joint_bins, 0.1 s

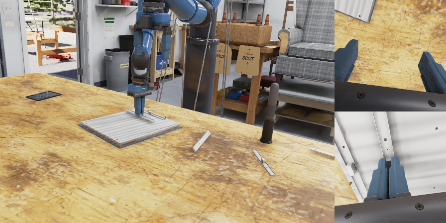R joints -33 10 65 0 -75 135, 409 2 802, 0 0 -100, 98 -20 0, 7. L joints 0 35 81 0 -115 0, 620 213 1097, 0 0 -100, 0 100 0, 94. Torso joints 832. Base. Camera 1427 810 1244, -79 -52 -32, -56 83 5

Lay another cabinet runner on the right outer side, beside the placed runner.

128 129 125 128 130 127 1 128 128 128 128 128 128 255 128 128 128 128
